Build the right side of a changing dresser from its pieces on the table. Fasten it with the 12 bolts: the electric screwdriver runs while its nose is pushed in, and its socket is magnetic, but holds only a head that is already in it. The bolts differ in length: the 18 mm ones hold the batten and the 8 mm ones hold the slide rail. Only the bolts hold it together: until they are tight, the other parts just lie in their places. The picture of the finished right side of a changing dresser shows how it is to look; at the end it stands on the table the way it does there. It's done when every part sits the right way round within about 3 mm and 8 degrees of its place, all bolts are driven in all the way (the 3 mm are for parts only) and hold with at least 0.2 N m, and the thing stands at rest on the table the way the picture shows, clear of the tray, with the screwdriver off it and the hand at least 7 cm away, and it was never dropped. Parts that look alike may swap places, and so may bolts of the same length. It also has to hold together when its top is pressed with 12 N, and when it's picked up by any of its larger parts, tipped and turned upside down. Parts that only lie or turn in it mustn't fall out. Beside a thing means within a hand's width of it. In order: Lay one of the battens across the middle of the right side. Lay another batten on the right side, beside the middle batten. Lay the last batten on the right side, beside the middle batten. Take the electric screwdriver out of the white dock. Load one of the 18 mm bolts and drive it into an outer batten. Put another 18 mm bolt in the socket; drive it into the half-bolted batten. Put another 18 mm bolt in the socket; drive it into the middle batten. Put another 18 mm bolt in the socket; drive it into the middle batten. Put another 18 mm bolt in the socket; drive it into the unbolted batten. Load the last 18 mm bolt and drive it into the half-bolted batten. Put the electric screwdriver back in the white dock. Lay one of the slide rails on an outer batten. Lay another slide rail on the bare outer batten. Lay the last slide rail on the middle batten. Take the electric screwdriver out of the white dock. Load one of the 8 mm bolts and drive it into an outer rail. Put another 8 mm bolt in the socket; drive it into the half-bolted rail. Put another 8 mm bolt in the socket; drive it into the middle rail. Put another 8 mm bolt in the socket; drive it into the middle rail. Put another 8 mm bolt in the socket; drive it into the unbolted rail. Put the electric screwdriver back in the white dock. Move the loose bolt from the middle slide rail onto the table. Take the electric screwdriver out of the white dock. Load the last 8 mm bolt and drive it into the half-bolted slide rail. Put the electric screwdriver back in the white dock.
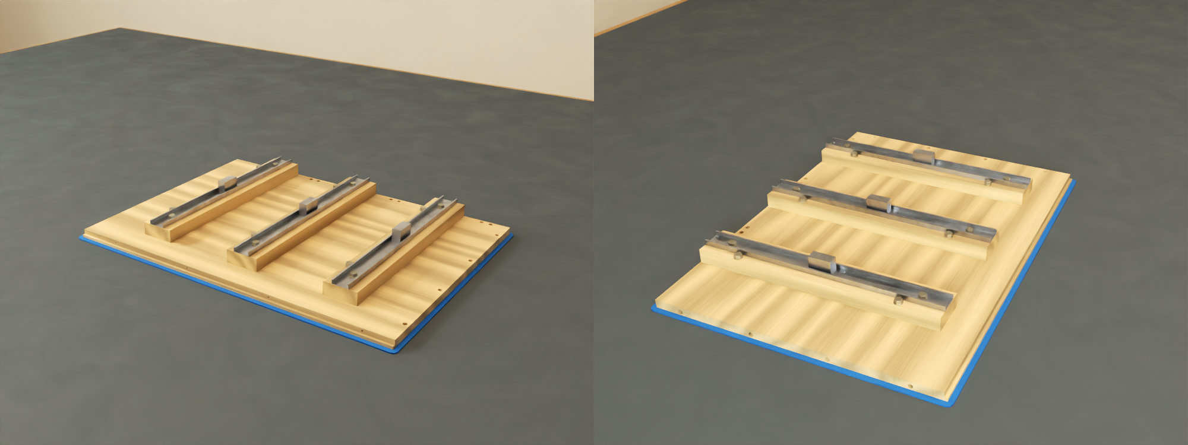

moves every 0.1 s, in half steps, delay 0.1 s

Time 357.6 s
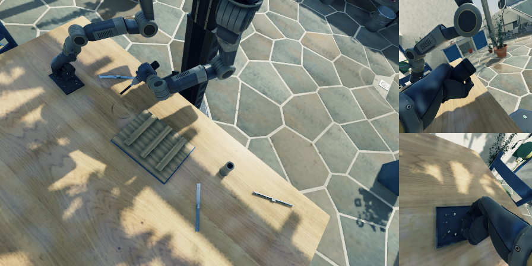C563 R372723415505598480403500477000t518539606i519552608m507545563r490543557l478542551e464672468 L469710427492586550562544435000t536437603i520465571m505466571r491471567l479472566e555670414

R506492498500496500500m500500499 L504506499
R513484495500488500500 L508518499
R526476489499472498500 L509536497
R540468481497456497500 L511554494
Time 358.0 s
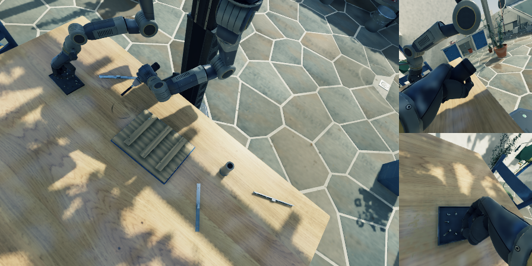C563 R373721414506598480404500473000t518539606i519552608m507545563r490543556l478542551e465672468 L469712426492586550562544435000t536437603i520465571m505466571r491471567l479472566e555670414

R553466475497444497500 L506556494
R562472471499436496500 L502548493
R569478467499434496500 L500536494
R574484465499432496500 L496524495
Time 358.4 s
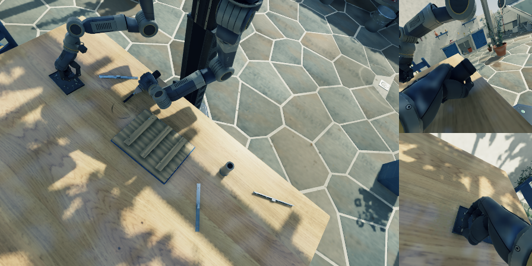C563 R386714408517597484426502432000t518539606i519552608m507545562r490543556l478542551e465672468 L470726425492586550562544435000t536437603i520465571m505466571r491471567l479472566e553670412

R579490461498432494500 L497514499
R581494460498432494500 L499508498m501492486
R581498460498432494500
R581500460498434494500 L502502499
